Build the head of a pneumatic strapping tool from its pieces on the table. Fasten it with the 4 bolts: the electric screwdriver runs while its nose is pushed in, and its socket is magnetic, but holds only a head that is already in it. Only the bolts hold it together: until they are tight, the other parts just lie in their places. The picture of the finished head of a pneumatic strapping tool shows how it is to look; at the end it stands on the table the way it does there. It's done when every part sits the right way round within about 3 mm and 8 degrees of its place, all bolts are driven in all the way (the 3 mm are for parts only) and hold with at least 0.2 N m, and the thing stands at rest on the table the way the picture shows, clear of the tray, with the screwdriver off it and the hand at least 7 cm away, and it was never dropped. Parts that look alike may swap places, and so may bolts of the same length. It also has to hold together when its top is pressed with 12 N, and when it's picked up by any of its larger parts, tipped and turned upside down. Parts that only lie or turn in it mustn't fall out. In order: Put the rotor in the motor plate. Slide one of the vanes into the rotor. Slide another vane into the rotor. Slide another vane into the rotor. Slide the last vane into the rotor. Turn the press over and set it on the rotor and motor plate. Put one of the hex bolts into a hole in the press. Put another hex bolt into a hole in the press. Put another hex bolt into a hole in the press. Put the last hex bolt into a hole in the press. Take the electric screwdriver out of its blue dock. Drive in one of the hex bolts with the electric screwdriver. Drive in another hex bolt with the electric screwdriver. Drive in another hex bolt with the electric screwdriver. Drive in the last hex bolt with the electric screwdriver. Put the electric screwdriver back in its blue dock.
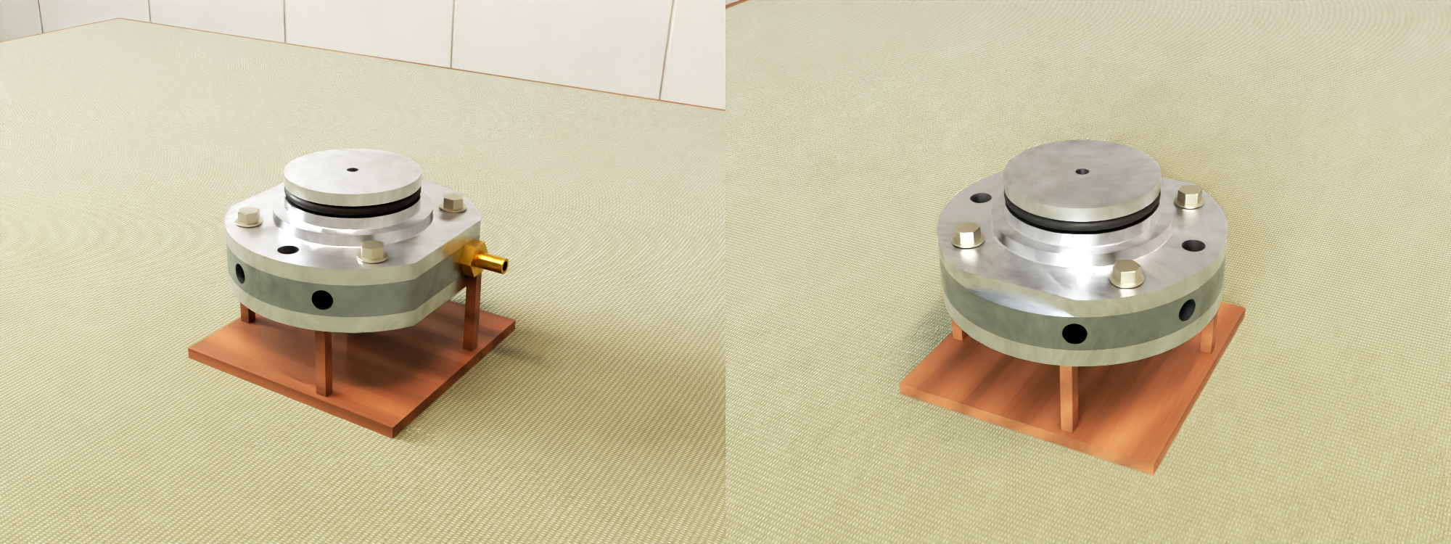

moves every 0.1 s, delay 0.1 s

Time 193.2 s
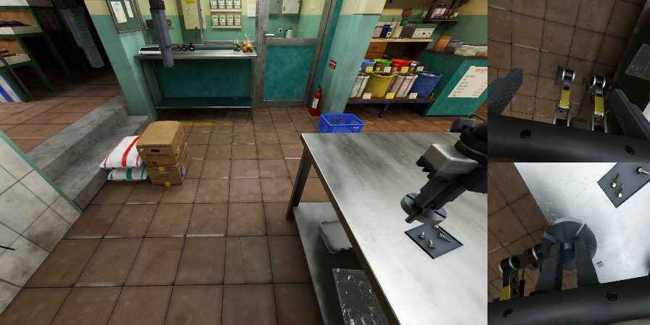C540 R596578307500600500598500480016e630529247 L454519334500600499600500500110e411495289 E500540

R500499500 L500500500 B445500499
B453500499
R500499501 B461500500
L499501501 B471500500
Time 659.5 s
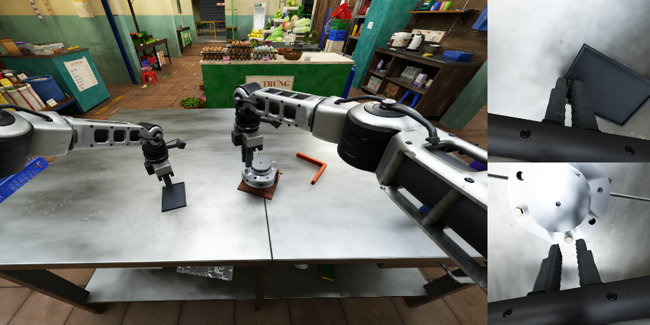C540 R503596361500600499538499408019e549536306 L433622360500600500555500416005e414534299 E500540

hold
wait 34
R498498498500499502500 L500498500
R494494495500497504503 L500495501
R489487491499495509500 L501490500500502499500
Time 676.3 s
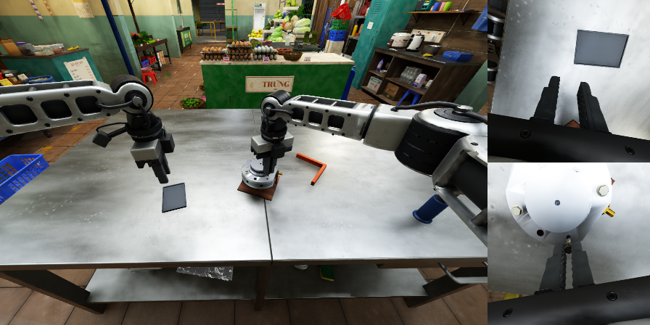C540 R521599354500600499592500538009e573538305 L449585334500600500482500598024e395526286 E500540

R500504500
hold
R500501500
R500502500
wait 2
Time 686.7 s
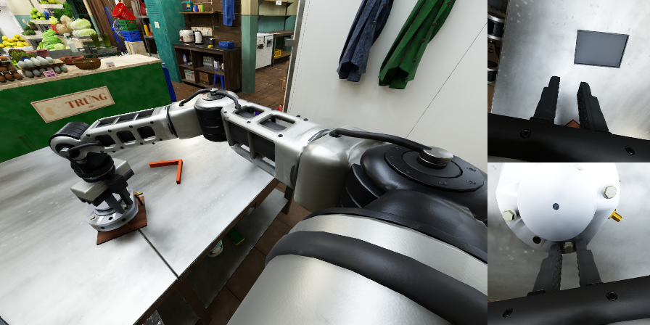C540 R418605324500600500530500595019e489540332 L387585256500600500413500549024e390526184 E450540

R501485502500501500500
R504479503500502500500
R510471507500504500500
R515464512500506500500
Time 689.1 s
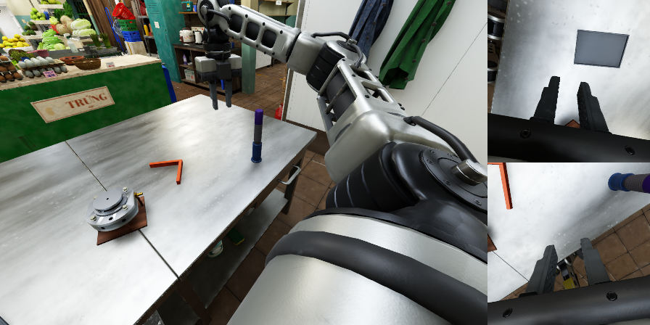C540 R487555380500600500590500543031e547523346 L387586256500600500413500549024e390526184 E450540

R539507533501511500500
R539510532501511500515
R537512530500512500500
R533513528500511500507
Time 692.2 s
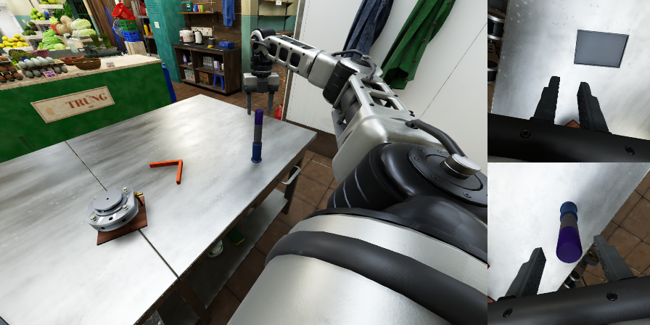C540 R515573403500600500600500509057e556529345 L387586256500600500413500549024e390526184 E450540

R501526500500500500496
R501524500
R500520500
R500515500
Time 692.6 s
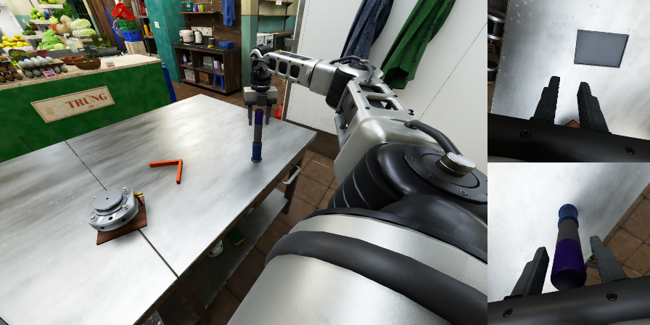C540 R515584403501600500600499508053e557532345 L387585256500600500413500549024e390526184 E450540

R500510500
R500505500
hold
hold
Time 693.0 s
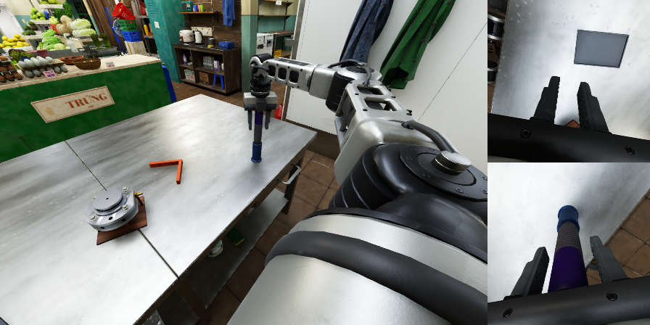C540 R515587403500600500600500508053e557532345 L387585256500600500413500549024e390526184 E450540

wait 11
R500500500500500500460
R500500500500500500460
R500500500500500500460
R500500500500500500490
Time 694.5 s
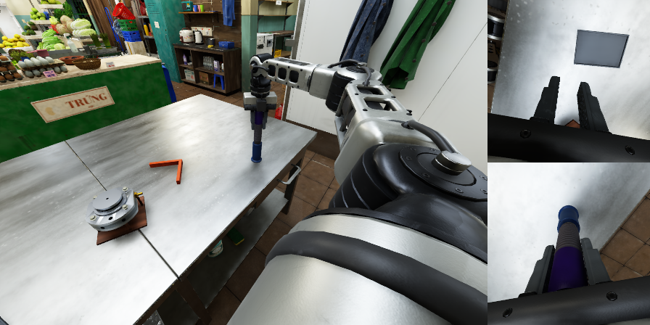C540 R515587403500600500600500508031e557532345 L387585256500600500413500549024e390526184 E450540

R500500500500500500490
R500500500500500500490
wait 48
R500499500
R500496500
R500490500
R500481499
R500473499
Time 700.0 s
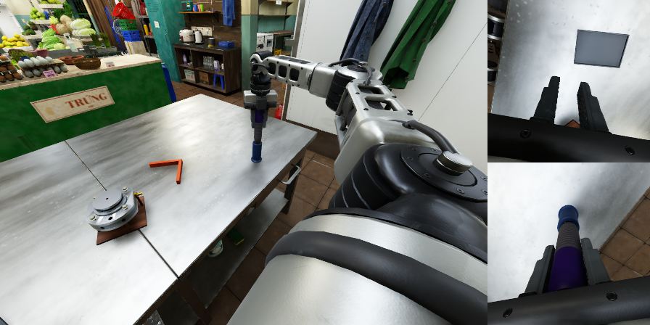C540 R515584403500600500600500508031e557532345 L387585256500600500413500549024e390526184 E450540

R500467500
R499464500
R500463499
R500465499
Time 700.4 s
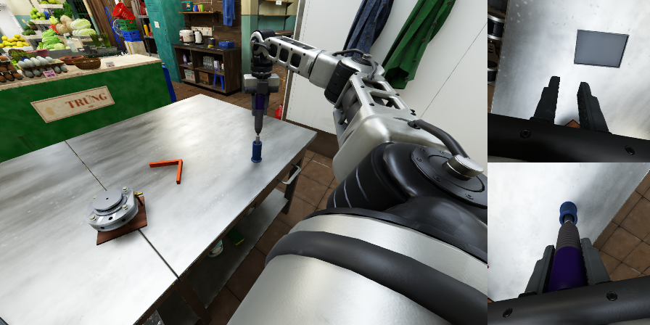C540 R515570403500600500600500508031e556529345 L387585256500600500413500549024e390526184 E450540

R500470500
R500476501
R500484501
R500490500
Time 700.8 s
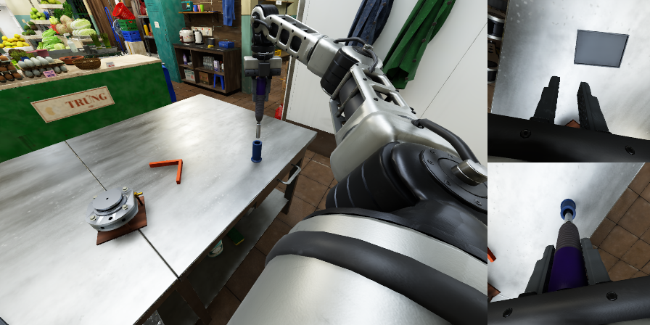C540 R515558403500600500600500509031e553525345 L387585256500600500413500549024e390526184 E450540

hold
hold
hold
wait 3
R498499500 L500500498 B500500506
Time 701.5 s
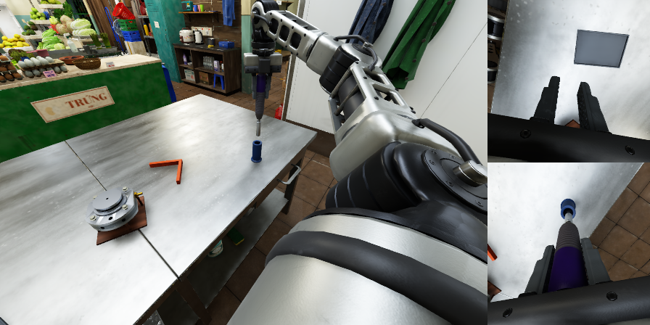C540 R515557403500600500600500509031e553524345 L387585256500600500413500549024e390526184 E450540

R490499500500498500500 L498500493500499500500 B500500517
R477498500500496500500 L496500485500496500500 B500500532
R466498499500495500500 L494500478500495500500 B500500546
R463498498501494500500 L494500474500494500500 B500500557
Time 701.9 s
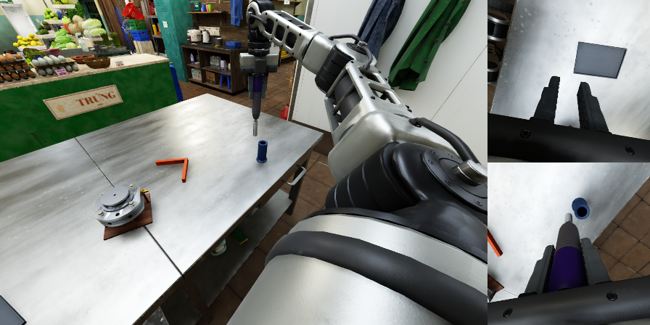C540 R510557403500600500599500511031e549523346 L386585253500600500412500547024e390526181 E450540

R466498498501494500500 L495500476500494500500 B500500565
R472499498500496500500 L497500480500496500500 B500500570
R478499498500497500500 L497500485500497500500 B500500573
R487499499 L498500490500498500500 B500500572
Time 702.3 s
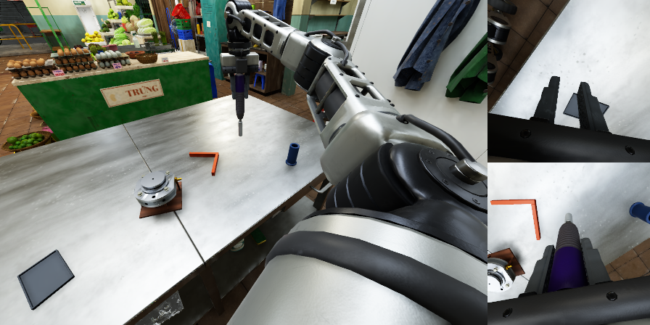C540 R496557402500600500598500519031e538522347 L384585243500600500408500540024e392527171 E450540

B500500569
R505499500 L501500503 B500500562
R513499501500501500500 L502500509500502500500 B500500552
R522498502500503500500 L503500515500504500500 B500500540
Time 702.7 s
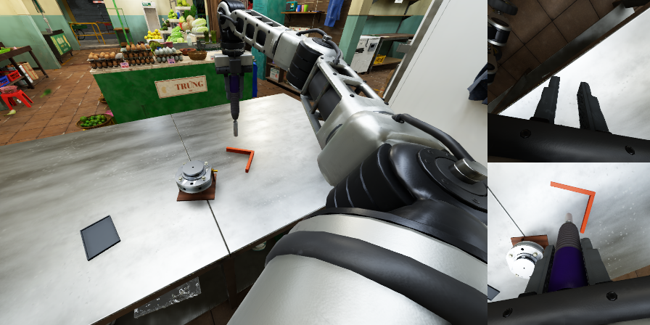C540 R493557402500600500598500521031e536522347 L384586241500600500408500538024e392527169 E450540

R529499502500505501500e524499498 L504499520499505500500 B500500527
R535499501500506501500 L505499524499505500500e496496524 B500500513
R537499500500506500500 L506500525500505500500
R532499500500505500500 L506500522500505500500
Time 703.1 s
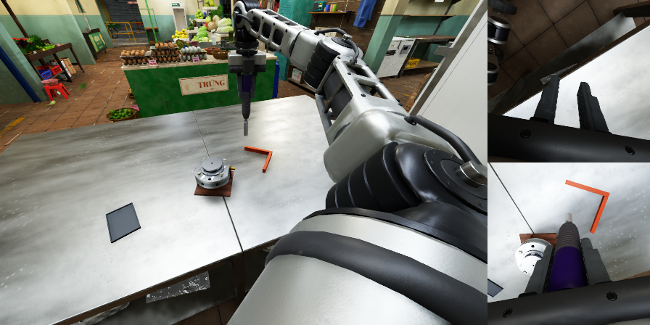C540 R507557403500600500599500513031e549522346 L386585251500600500411500545024e390526180 E450540

R521499499500503500500 L504501514500504500500
R510498499 L501500506
R504498499500501500500 L500500502
hold
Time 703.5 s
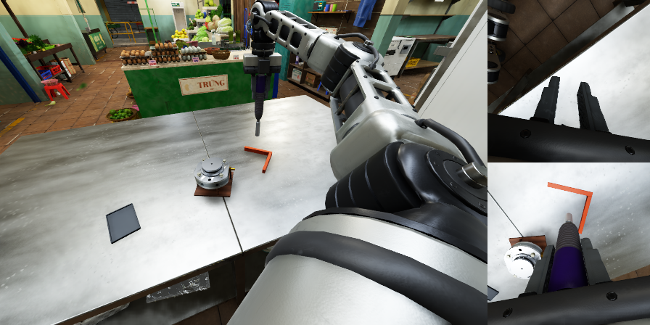C540 R515557403500600500600500509031e553523345 L387586256500600499413501549024e390526184 E450540

hold
hold
hold
hold
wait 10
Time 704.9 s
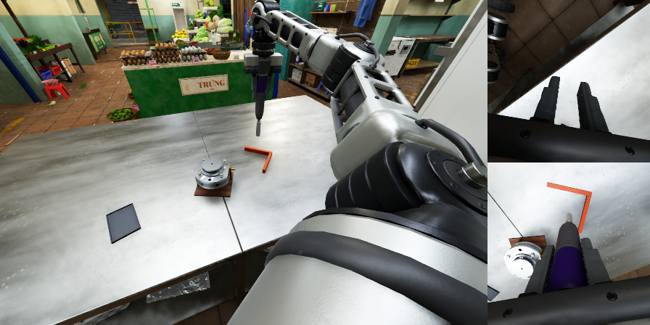C540 R515557403500600500600500509031e553523345 L387586256500600500413500549024e390526184 E450540

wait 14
R499499499 L500500500
R493499496500498500500
R486499492500495500500
R475499487500491500500
R466499482500487500500
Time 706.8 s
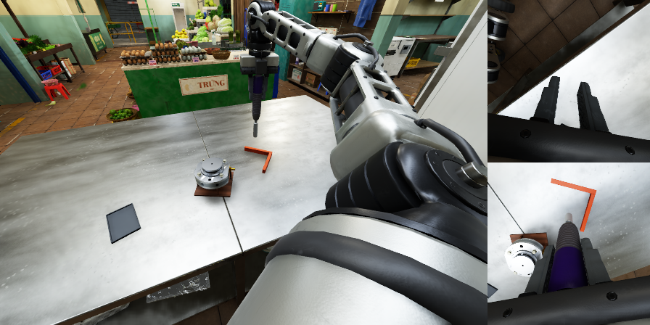C540 R509557400500600500599500516031e552523345 L387586256500600500413500549024e390526184 E450540

R458500477500484500500
R455500475500483500500
R453500475500483500500
R452501475500483500500
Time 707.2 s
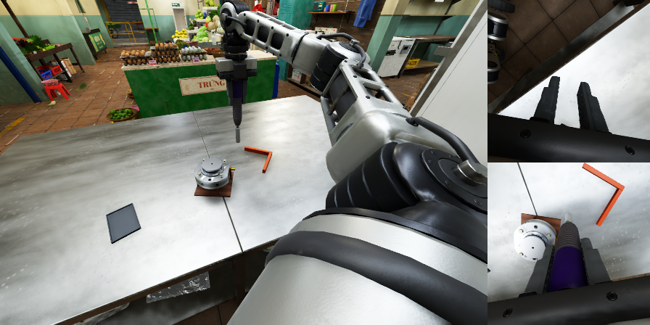C540 R493558391500600500593500537031e547523346 L387586256500600500413500549024e390526184 E450540

R453501475499483500500
R455501476499483500500
R460504479500483501500
R468507483500484501500
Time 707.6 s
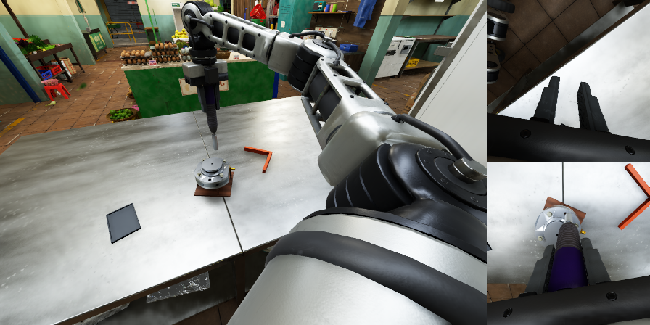C540 R473559380500600500581500559031e536522347 L387586256500600500413500549024e390526184 E450540

R478510489500486500500e486500499
R487512494500488500500
R495509498500492500500
R499506500500495500500
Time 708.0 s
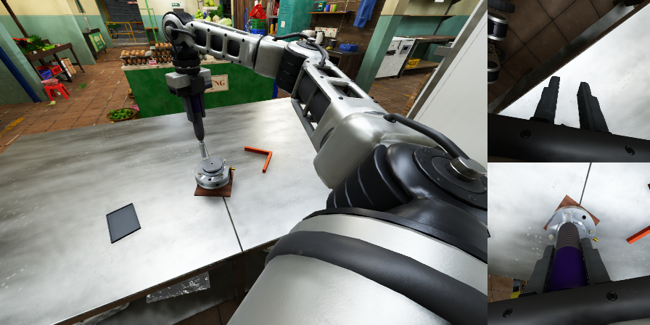C540 R465564376500600500567500574031e529523347 L387586256500600500413500549024e390526184 E450540

hold
hold
hold
hold
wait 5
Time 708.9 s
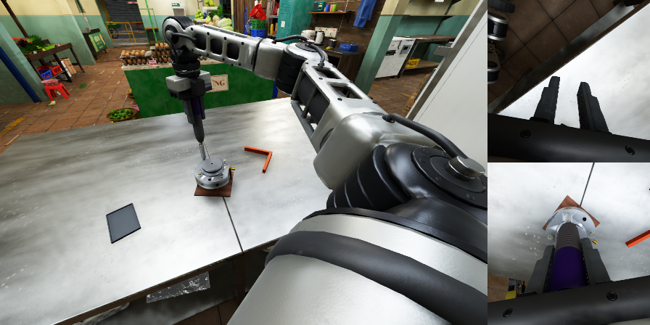C540 R465565376500600500565500576031e529523347 L387586256500600500413500549024e390526184 E450540

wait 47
R500500499
R500501499
R501502499
R501503499500501500500
R500504499
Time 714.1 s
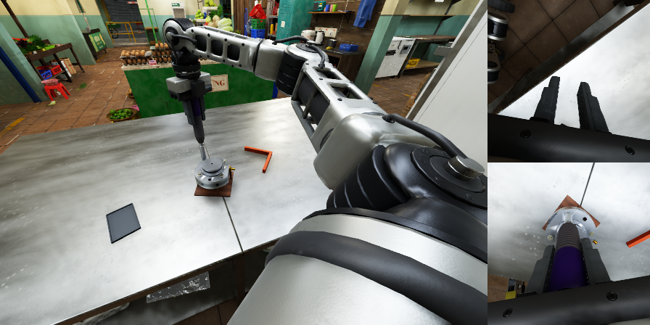C540 R465566376500600500566500576031e530524347 L387586256500600500413500549024e390526184 E450540

R500505499
R500507500
R500507500
R501507500
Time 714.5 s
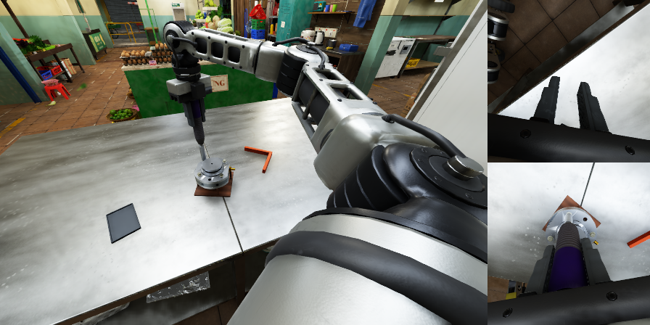C540 R464567376500600500566500575031e530524347 L387586256500600500413500549024e390526184 E450540

R501507501
hold
hold
R500507500
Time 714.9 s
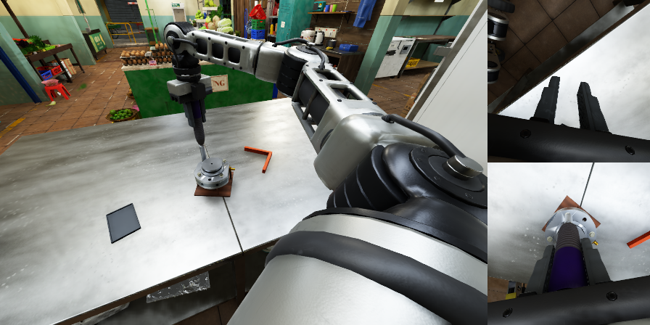C540 R464567376500600500566500575031e530524348 L387586256500600500413500549024e390526184 E450540

R500508499
R500505500
R500505500
R501506500
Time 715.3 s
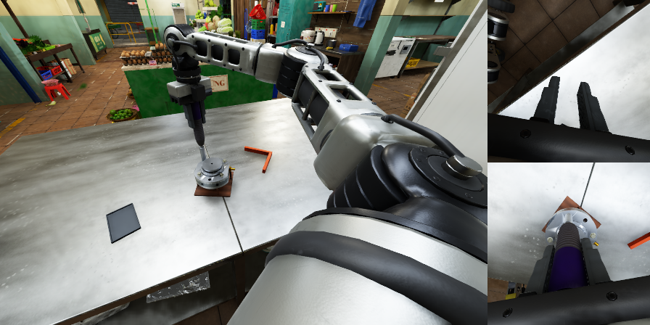C540 R464568376500600500566500575031e530525348 L387586256500600500413500549024e390526184 E450540

R501506500
R500506500
R500506500
R500506500
